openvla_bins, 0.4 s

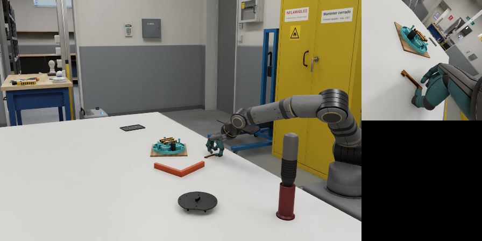R 135 140 1332, -7 94 32, -61 -30 73, 9, tips 14 23 91, 15 54 91, 5 36 63. Base. Camera 448, -1 -97 -23

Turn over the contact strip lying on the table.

127 125 129 128 128 128 22 128 129 127 128 128 128 128 128 128 128 128 128
